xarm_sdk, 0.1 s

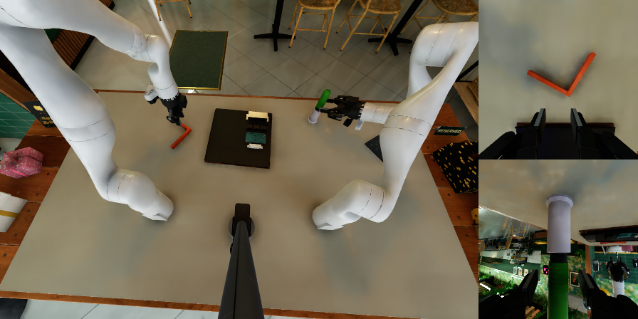R 539 -362 127, 48 81 -33, -87 50 -2, 60. L 420 290 143, 0 0 -100, 100 -6 0, 38. Camera -98 3 805, 45 2 -89, 5 -100 0
right.set_servo_cartesian([538.7, -362.3, 126.7, -176.9, 70.8, -117.1])
right.set_gripper_position(600)
left.set_servo_cartesian([420.0, 289.6, 142.7, -180.0, 0.1, 86.8])
left.set_gripper_position(381)

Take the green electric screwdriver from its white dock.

right.set_servo_cartesian([542.9, -352.9, 124.3, -176.6, 70.7, -116.9])
left.set_servo_cartesian([420.0, 289.7, 142.7, -179.9, 0.2, 86.7])
